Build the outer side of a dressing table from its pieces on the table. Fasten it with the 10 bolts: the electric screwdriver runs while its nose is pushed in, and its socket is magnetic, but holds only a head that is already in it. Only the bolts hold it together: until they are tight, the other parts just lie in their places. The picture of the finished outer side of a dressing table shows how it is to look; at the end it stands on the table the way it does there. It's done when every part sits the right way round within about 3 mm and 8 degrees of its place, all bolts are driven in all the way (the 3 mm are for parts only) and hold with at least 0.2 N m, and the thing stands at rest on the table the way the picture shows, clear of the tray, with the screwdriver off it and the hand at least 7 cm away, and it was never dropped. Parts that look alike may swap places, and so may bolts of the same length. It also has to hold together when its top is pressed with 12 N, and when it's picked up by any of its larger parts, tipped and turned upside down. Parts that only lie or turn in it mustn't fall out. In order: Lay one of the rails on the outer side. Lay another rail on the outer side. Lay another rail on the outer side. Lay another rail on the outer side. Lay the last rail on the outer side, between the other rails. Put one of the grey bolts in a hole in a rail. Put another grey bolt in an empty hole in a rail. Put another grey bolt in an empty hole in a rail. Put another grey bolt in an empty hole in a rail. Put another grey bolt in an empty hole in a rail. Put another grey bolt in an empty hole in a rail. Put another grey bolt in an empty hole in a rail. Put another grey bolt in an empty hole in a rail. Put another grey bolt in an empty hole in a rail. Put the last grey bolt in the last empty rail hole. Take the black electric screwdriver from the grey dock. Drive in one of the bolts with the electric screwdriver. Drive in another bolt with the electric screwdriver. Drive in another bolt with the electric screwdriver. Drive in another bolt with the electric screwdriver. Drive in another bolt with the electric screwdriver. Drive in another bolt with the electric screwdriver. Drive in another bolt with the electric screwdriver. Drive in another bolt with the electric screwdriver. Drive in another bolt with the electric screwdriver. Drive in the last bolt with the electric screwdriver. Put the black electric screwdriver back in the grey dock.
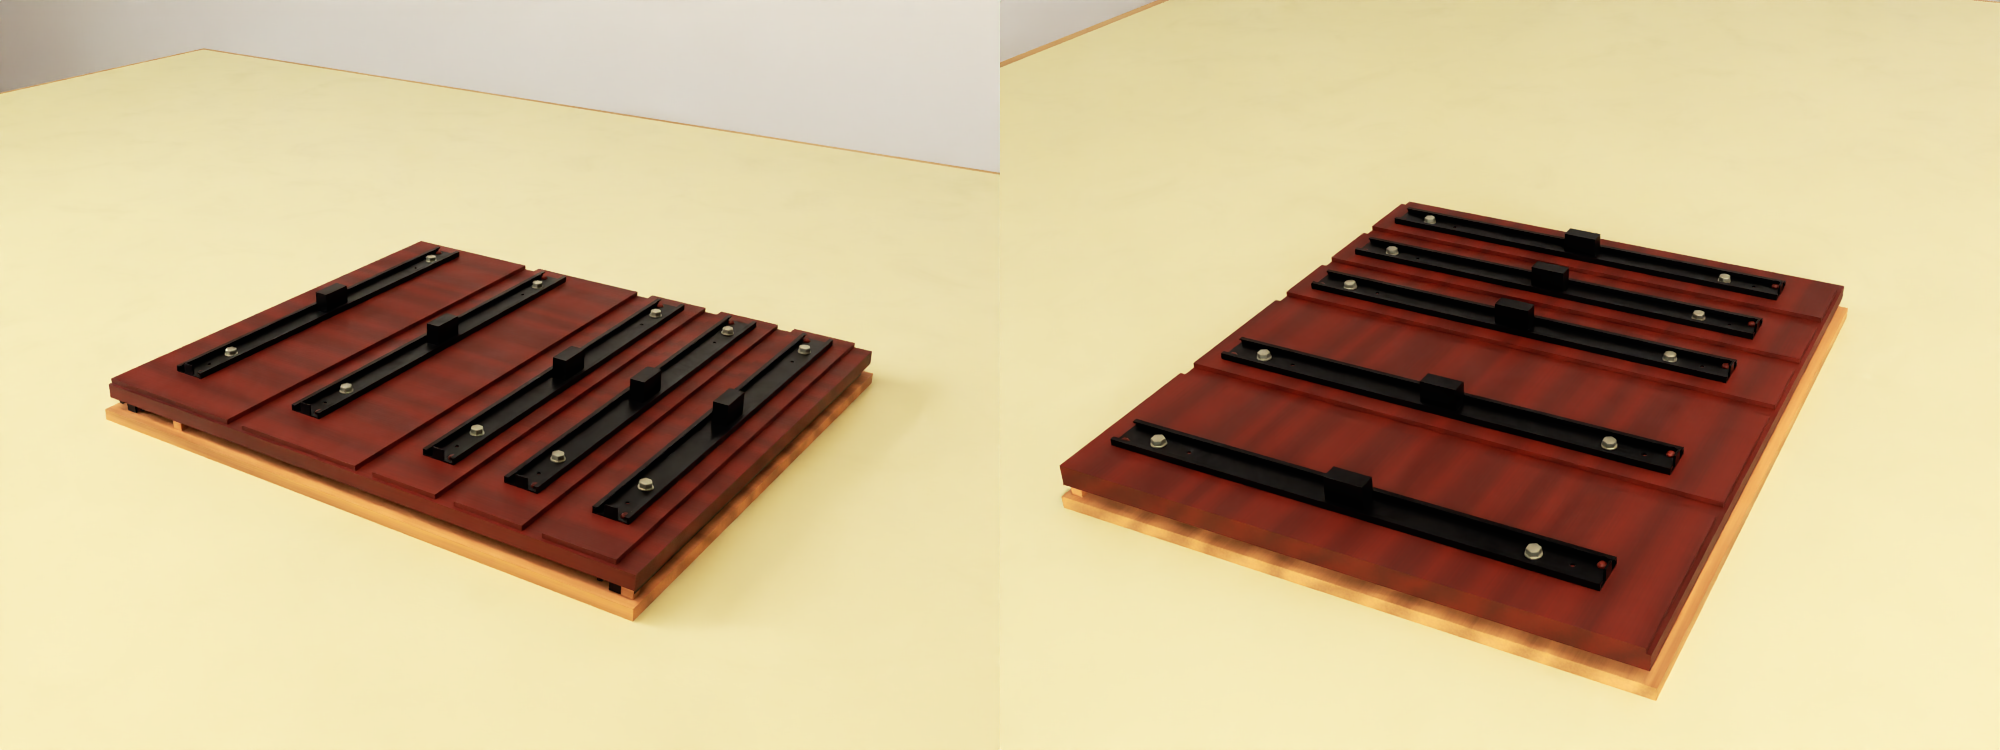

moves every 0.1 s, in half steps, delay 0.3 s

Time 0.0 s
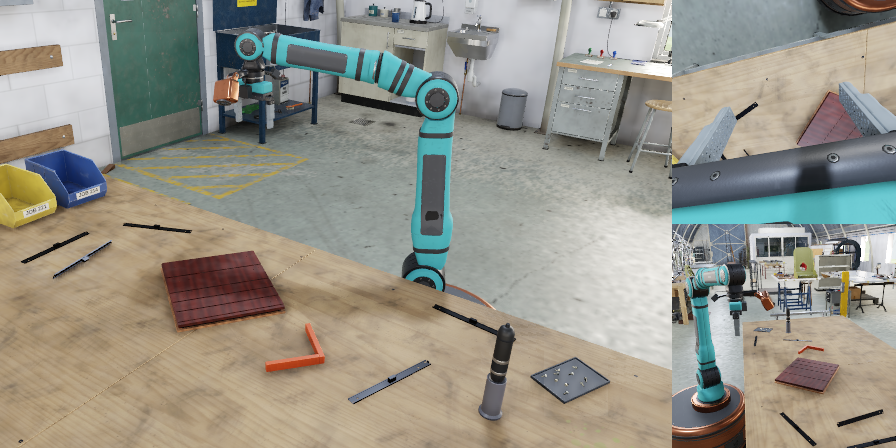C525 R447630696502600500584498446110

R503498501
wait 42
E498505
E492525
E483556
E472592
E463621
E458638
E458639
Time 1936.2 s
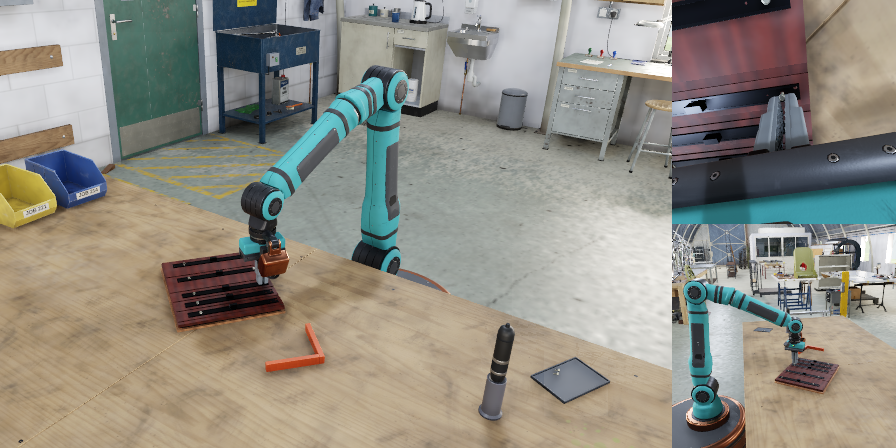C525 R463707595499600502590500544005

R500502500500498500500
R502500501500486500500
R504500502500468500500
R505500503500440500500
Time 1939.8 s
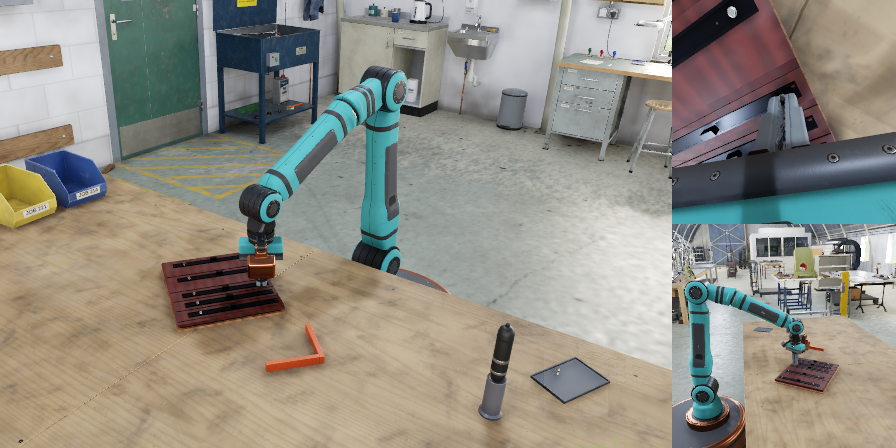C525 R462709595500600502600500503005

R497500506499622498500
R499502508499622498500
R501502508498622499500
R501502510498622499500
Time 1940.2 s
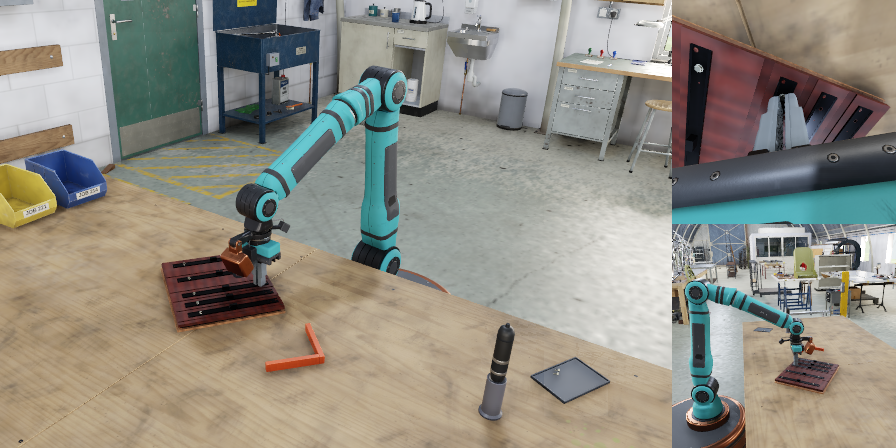C525 R461709595502600501577499436005

R501502509501622498500
R503502509500622498500
R504502508500622496500
R505502507500622498500
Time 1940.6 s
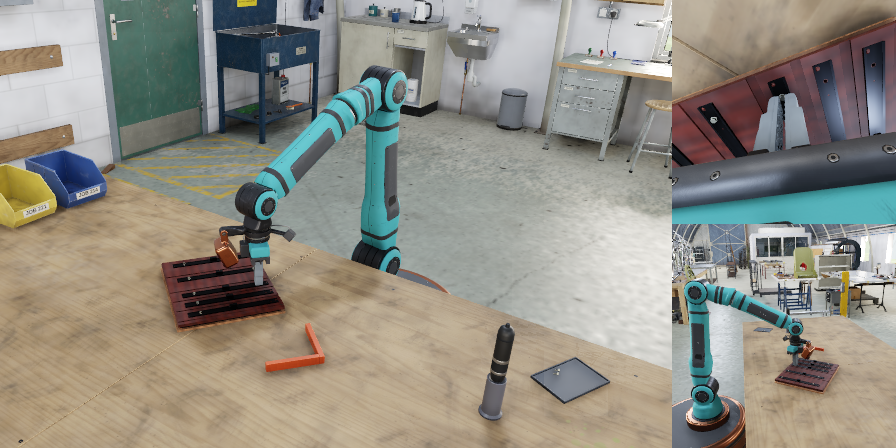C525 R460709597501600499517499401005

R507502506499624498500
R508502505499622498500
R507502505497622497500
R509502505497622498500
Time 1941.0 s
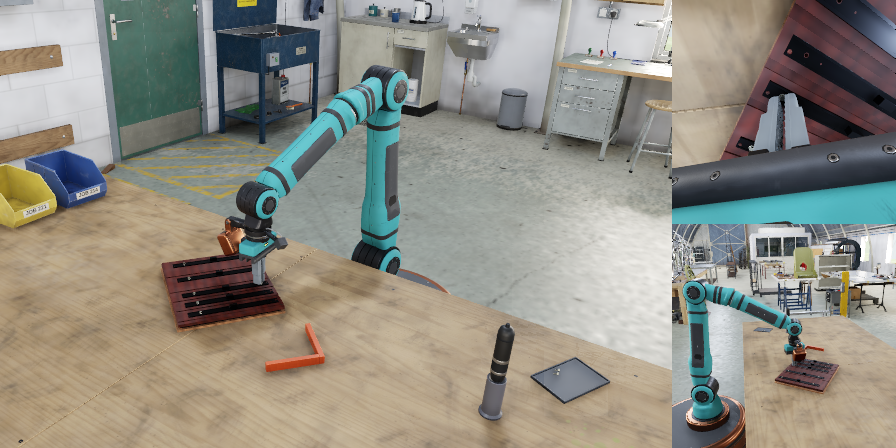C525 R460709598501600499448499415005

R510502503497622496500
R511502499499616497500
R508502497498604498500
R508502498500584498500
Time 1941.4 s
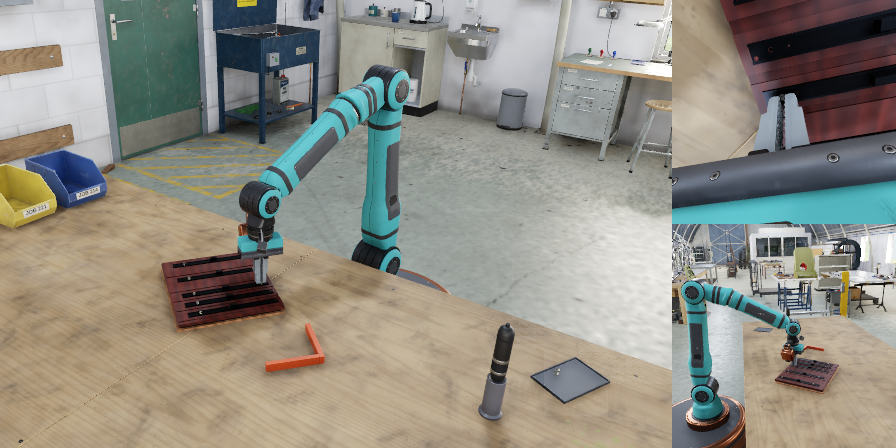C525 R461709599500600498408499462005

R506502499500562498500
R504502499499536498500
hold
hold
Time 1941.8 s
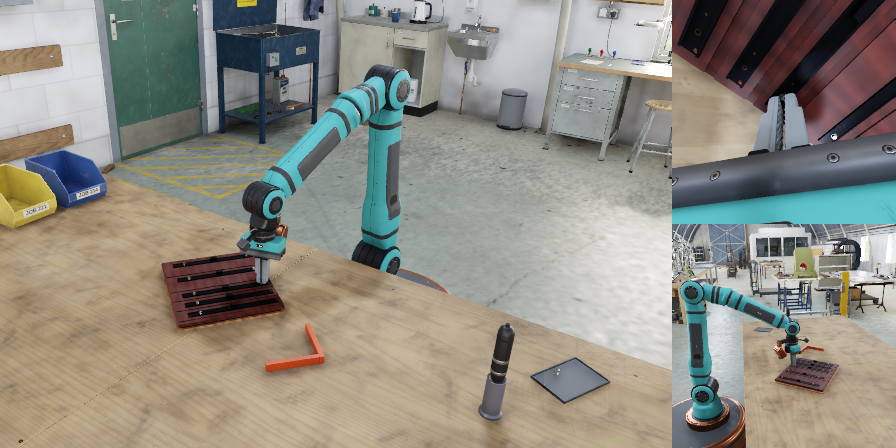C525 R463709599498600499405499532005

hold
hold
hold
hold
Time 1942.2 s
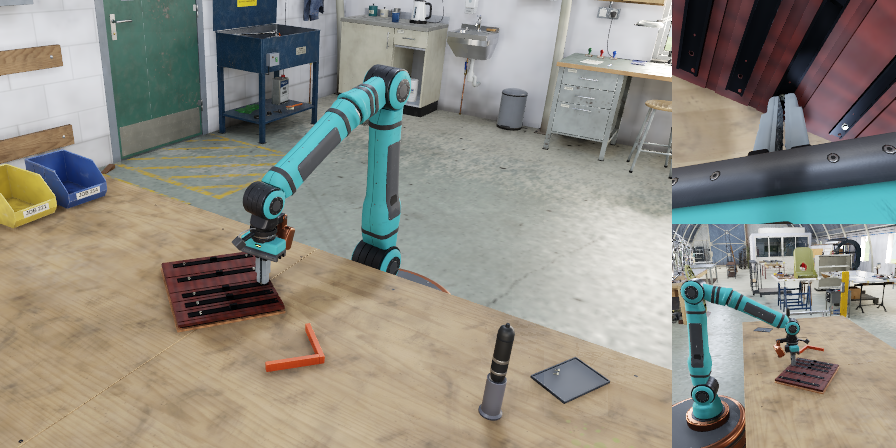C525 R463709598499600499412499547005

hold
hold
hold
hold
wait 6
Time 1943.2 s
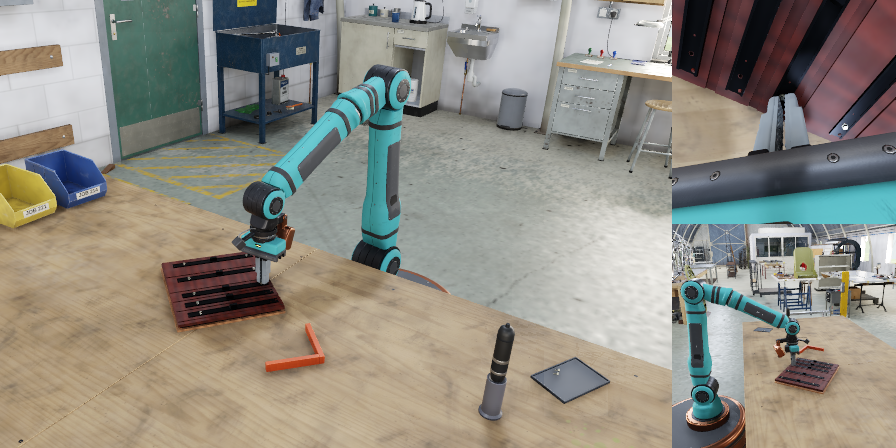C525 R463709598499600499412499547005

hold
hold
hold
hold
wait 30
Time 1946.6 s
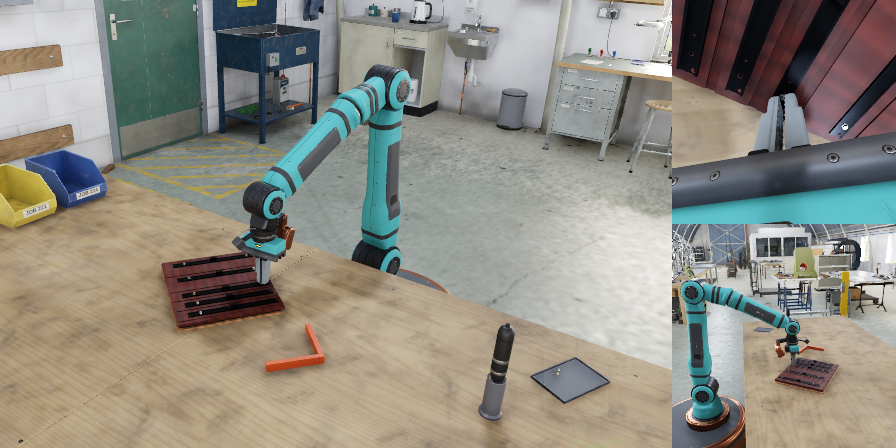C525 R463709598499600499412499547005

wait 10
R502500499
R503498501
hold
R503498501498500501514
hold
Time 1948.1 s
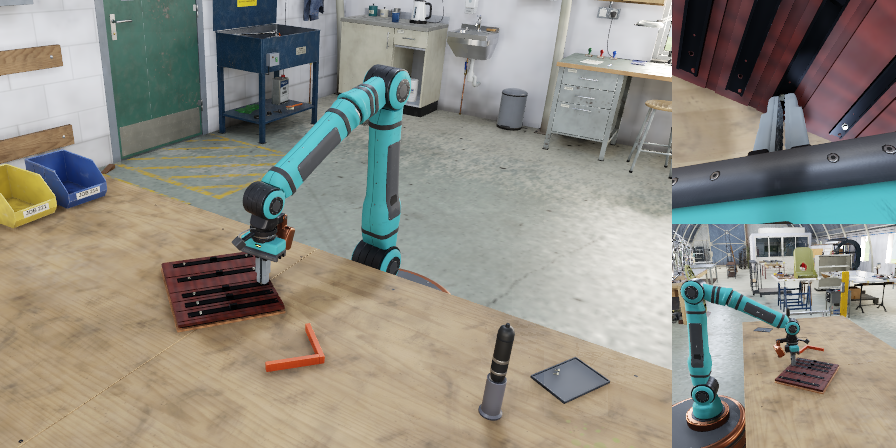C525 R463709598499600499412499547005

hold
R503496501500500500497
hold
hold
